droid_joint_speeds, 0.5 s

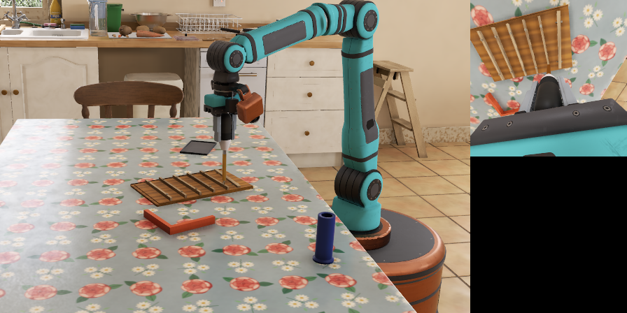R joints 1 5 99 0 77 -84, 701 -13 922, -1 1 -100, -99 13 1, 36. Base. Camera 1828 1266 1395, -64 -70 -30, -74 67 3

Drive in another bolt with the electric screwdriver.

[0.00, 0.01, 0.02, -0.01, -0.02, 0.01, 0.76, 0.000, 0.000, 0.000]
